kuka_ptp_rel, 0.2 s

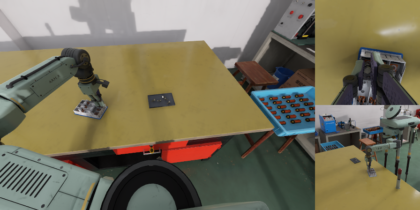R joints -77 103 93 98 -103 -86 -100, 684 242 54, -1 0 -100, -98 18 1, 9. Torso joints 581. Base. Camera 232 -8 545, 63 -7 -77, -11 -99 0

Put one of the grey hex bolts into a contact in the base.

PTP_REL {A1 -0.08, A2 -0.05, A3 0.03, A4 0.12, A5 0.07, A6 0.06, A7 -0.04}
GRIP(6.8)
